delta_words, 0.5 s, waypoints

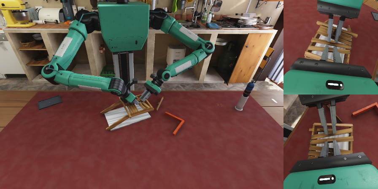R -33 603 732, 47 80 37, 62 0 -79, 16. L 10 600 758, -65 59 -47, -58 0 81, 16. Base. Camera 700, 0 60 80, 100 -1 0

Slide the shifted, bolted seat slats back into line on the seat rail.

R right 1 down 1 near 1 tipaway 0 close 16 L right 1 down 9 away 2 tipaway 1 tipright 1 close 16 B500500500
